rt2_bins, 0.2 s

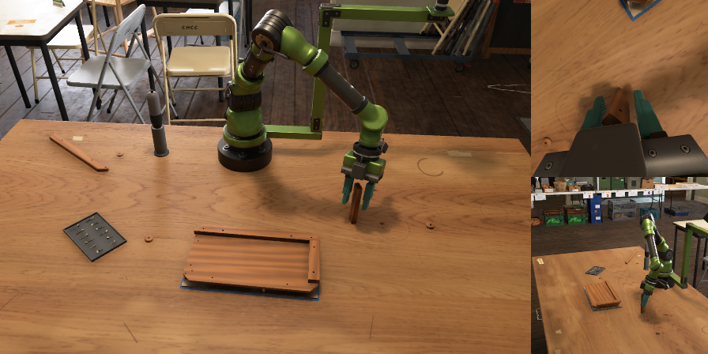R 273 310 68, 24 -9 -97, -44 -90 -2, 42. Camera 1166 121 830, -79 -4 -61, -6 100 1

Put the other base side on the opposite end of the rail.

0 129 127 128 148 164 97 141
